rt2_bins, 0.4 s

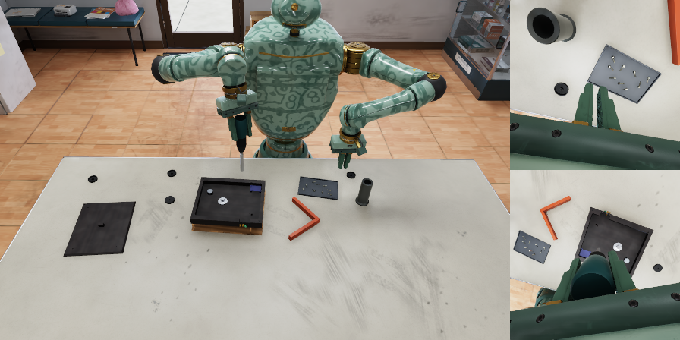R 539 -180 336, 22 12 -97, 47 -88 0, 37. L 441 173 126, 0 0 -100, 4 -100 0, 7. Base. Camera 1408 -134 991, -74 -1 -68, -1 100 0

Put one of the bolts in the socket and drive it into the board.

0 128 128 128 128 128 127 255 128 128 128 128 128 128 235 129 55 128
